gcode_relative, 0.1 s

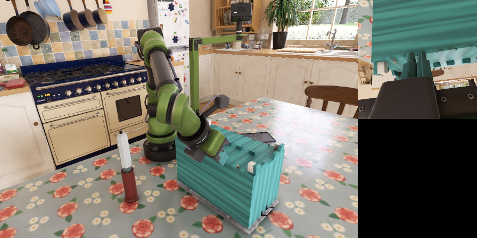R 405 -73 200, -5 63 -77, -100 -9 -1, 6. Camera 718 -415 500, -75 53 -39, 59 80 -5

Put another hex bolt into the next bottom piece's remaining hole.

G91 G1 X-0.6 Y0.5 Z-0.8 A0.0 B0.0 C0.0 S0.0
